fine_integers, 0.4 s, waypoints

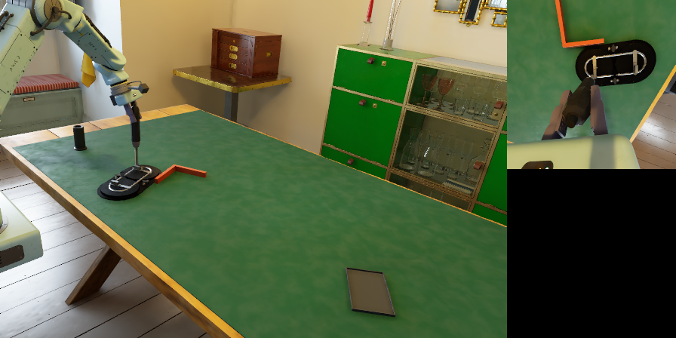R 597 144 206, 19 -34 -92, -86 -50 0, 28. Base. Camera -91 -993 640, 69 59 -42, 68 -73 8
59695,14398,20558,25132,-14434,5047,2753,0,0,0

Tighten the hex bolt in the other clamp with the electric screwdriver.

59408,14284,20684,25139,-14446,5061,0,-2,-16,0
